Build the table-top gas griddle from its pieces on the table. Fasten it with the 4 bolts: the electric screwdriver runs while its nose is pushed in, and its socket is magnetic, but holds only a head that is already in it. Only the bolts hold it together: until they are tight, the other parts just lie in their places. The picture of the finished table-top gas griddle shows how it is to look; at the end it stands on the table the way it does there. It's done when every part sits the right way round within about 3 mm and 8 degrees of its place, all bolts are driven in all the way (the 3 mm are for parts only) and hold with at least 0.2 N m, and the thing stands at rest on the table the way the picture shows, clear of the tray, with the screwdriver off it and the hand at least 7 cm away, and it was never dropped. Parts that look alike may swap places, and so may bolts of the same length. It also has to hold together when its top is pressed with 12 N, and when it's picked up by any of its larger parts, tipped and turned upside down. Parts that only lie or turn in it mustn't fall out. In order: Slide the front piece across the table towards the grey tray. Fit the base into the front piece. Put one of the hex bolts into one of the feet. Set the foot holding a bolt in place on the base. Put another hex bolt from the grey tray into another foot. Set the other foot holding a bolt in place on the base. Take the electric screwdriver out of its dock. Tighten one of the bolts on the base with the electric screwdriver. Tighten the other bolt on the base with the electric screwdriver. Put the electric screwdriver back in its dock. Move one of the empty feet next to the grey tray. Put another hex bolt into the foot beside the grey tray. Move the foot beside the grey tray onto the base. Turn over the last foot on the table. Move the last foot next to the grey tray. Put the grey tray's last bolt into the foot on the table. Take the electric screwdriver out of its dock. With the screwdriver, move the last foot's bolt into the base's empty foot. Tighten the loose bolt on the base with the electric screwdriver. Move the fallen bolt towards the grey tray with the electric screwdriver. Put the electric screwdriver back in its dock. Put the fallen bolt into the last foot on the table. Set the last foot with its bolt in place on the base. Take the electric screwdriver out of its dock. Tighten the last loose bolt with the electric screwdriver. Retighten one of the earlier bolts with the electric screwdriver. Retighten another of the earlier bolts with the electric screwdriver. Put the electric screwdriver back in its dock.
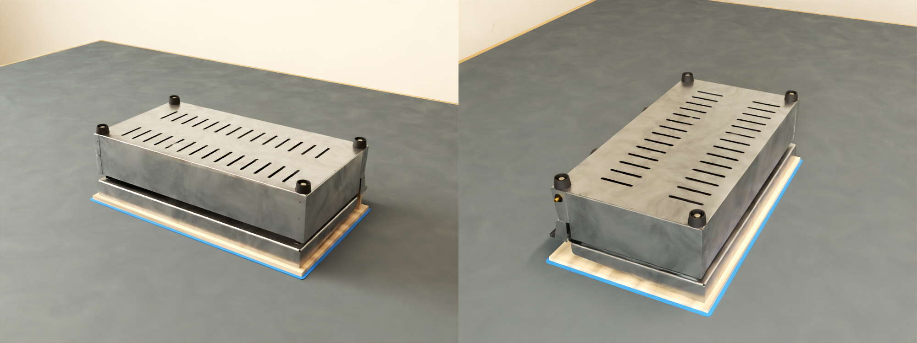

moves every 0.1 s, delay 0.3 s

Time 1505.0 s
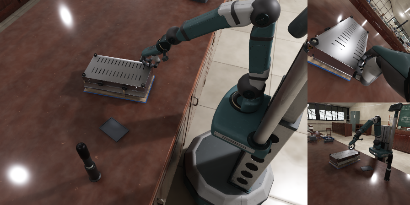C551 R495711482500600500408500540000t518537606i519557608m506543574e593615443

hold
hold
hold
hold
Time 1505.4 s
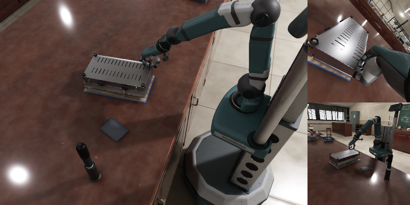C551 R495711482500600500408500540000t518537606i519557608m506543574e593615443

hold
hold
hold
hold
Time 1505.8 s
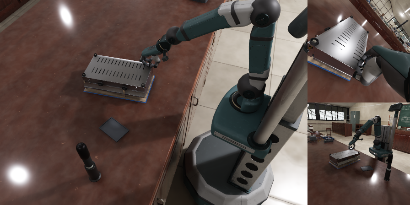C551 R495711482500600500408500540000t518537606i519557608m506543574e593615443

hold
hold
hold
hold
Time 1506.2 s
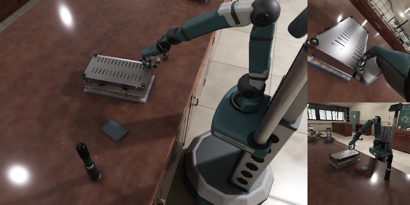C551 R495711482500600500408500540000t518537606i519557608m506543574e593615443

hold
hold
hold
hold
